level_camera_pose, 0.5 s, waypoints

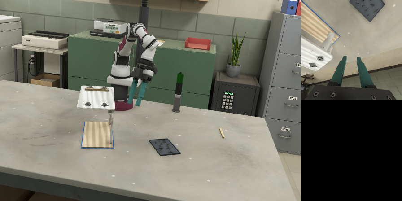R -28 437 1261, -20 93 -31, 78 -5 -63, 32. Camera 669, 3 32 95, 100 -9 0
R493609565480593469578495437032

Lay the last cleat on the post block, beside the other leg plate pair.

R543616578489590457593494464032
